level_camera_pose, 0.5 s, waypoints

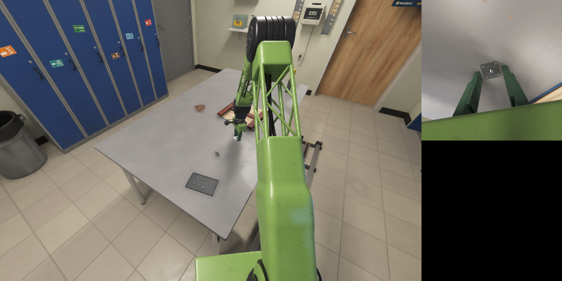R 178 747 854, 0 100 0, -28 1 96, 41. Base. Head -5 42. Camera 748, 0 67 74, 100 0 0
R545687464500600500472501596041 B500500500 E500500

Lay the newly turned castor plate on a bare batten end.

R544682463500600500472501596054 E501500
